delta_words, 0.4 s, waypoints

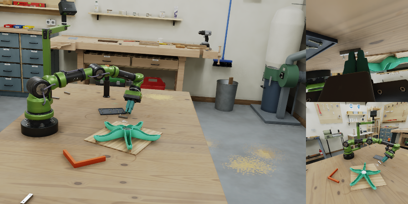R -98 593 1682, -19 72 -67, 96 0 -27, 6. Camera 626, 2 30 95, 100 -7 0

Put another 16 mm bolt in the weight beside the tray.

R left 4 down 2 near 14 close 6
